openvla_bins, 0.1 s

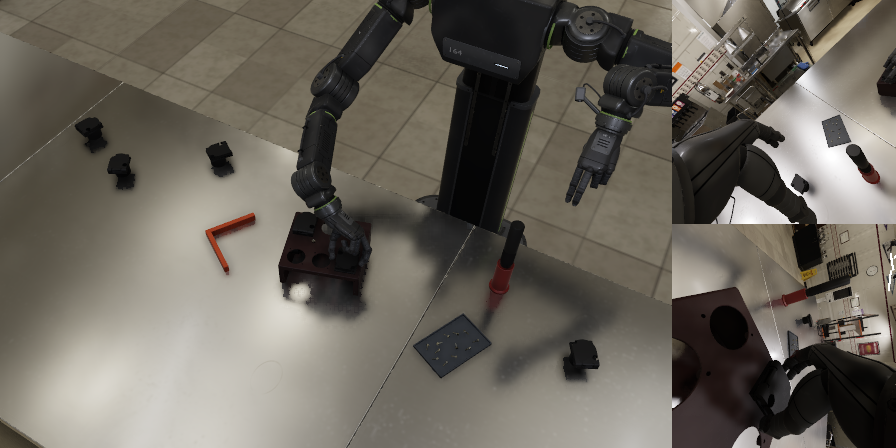R 26 77 1550, -9 93 36, 98 16 -16, 56, tips 12 5 104, 20 74 105, 5 74 106, -9 34 55, -18 33 50. L 475 -80 1311, 0 64 77, 50 -67 55, 81, tips 13 11 103, 20 -89 104, 5 -90 105, -8 -34 56, -18 -33 50. Base. Camera 1326, 0 -65 -76

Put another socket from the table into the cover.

126 119 121 127 134 130 179 128 128 128 128 128 128 128 128 128 128 128 128 128 128 128 128 128 128 128 128 128 255 128 128 128 128 128 128 128 128 128 128 128 128 128 128 128 128 128 128
